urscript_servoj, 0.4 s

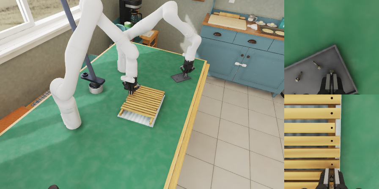R joints 75 35 24 110 -22 39 -123, 279 27 75, 0 0 -100, -100 -8 0, 6. L joints 0 52 32 88 -36 51 -69, 573 484 30, 2 -4 -100, 91 42 0, 2. Camera 678 -801 889, -26 69 -67, 91 40 5
servoj([1.3128, 0.6126, 0.4272, 1.9273, -0.3863, 0.6889, -2.1450]) # right
rq_move(237) # right
servoj([0.0002, 0.9052, 0.5600, 1.5357, -0.6338, 0.8902, -1.2021]) # left
rq_move(249) # left

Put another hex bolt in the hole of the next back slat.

servoj([1.3165, 0.6126, 0.4279, 1.9310, -0.3866, 0.6823, -2.1466]) # right
rq_move(221) # right
servoj([-0.0017, 0.9092, 0.5572, 1.5359, -0.6368, 0.8847, -1.1995]) # left
rq_move(251) # left
